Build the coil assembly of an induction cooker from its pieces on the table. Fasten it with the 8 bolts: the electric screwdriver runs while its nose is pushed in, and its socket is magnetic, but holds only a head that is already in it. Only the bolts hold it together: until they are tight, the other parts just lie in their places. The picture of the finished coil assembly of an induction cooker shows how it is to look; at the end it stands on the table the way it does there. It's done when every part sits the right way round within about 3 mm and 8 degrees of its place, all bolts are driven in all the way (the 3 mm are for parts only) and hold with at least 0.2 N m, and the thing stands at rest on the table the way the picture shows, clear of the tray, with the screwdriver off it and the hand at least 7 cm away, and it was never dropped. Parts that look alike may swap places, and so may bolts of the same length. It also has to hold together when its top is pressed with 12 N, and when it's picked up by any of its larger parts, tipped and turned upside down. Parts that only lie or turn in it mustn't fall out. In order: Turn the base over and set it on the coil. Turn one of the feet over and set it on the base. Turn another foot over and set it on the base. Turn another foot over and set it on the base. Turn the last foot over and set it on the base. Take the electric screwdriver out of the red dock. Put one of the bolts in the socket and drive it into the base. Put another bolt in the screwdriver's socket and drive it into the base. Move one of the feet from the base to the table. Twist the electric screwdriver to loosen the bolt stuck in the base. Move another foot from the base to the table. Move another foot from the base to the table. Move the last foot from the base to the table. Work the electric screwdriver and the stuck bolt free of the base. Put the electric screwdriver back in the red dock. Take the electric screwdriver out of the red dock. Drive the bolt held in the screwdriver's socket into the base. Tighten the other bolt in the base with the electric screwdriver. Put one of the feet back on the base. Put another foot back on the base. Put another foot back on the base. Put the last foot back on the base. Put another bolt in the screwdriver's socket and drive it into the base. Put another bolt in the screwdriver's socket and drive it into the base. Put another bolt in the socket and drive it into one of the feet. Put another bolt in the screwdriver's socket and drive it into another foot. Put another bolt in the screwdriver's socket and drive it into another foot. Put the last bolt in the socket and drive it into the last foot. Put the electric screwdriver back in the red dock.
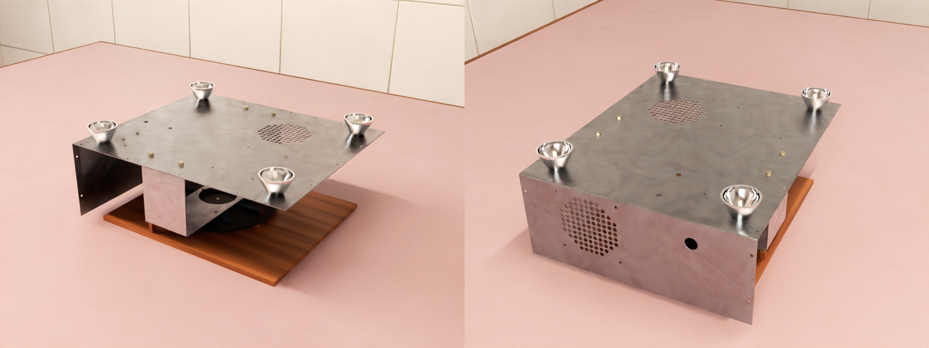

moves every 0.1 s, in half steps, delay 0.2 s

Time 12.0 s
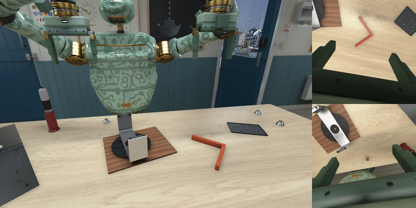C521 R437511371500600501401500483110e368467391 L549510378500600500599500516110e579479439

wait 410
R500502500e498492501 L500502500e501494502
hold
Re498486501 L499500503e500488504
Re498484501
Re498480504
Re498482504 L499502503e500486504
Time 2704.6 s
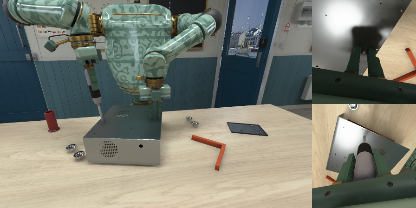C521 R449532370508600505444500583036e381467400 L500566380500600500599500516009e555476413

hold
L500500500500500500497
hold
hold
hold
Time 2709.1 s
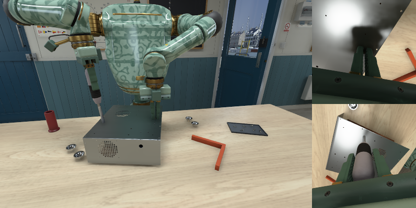C521 R449532370508600505443501582056e381467400 L500566380500600500599500516006e556478413

hold
hold
R499504498
R499508498501500497500
hold
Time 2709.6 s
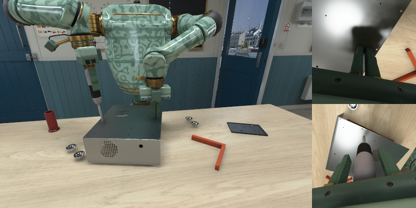C521 R449532370508600505443501582056e381467400 L500566380500600500599500516006e556478413

R500502500
hold
hold
hold
hold
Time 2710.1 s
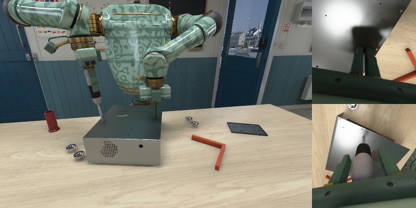C521 R449533370509599505444501583056e380468400 L500566380500600500599500516006e556478413

hold
hold
hold
hold
hold
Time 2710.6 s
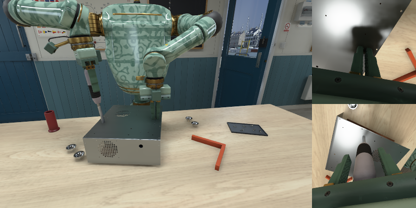C521 R448533370509599505444501583056e380468400 L500566380500600500599500516006e556478413

hold
hold
hold
hold
hold
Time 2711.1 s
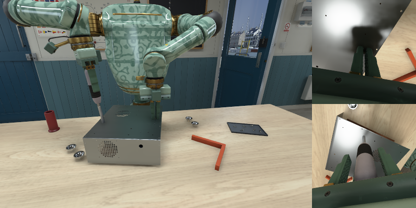C521 R449533370509599505444501583056e380468400 L500566380500600500599500516006e556478413

hold
hold
hold
hold
hold
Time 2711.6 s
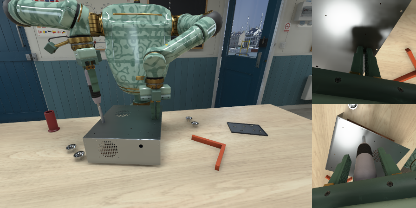C521 R449533370509599505444501583056e380468400 L500566380500600500599500516006e556478413

hold
hold
hold
hold
hold
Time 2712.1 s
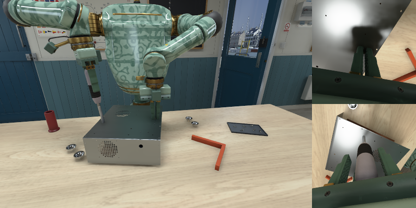C521 R449533370509599505444501583056e380468400 L500566380500600500599500516006e556478413

hold
hold
hold
hold
hold
